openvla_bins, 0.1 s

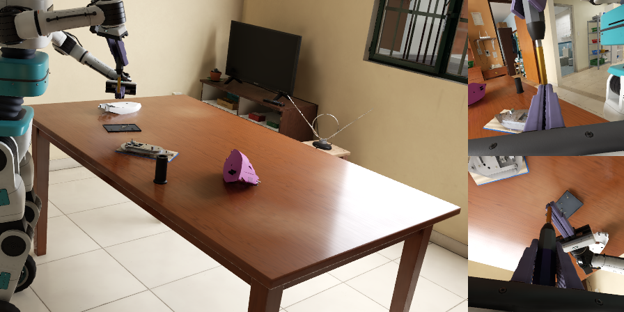R -451 -379 2217, 15 73 66, -82 -27 50, 29. L -473 -248 2264, 11 35 -93, -99 -8 -15, 2. Base. Camera 726, 12 -94 -32

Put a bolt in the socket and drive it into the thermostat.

128 128 128 128 128 128 38 128 127 128 128 128 128 0 128 128 128
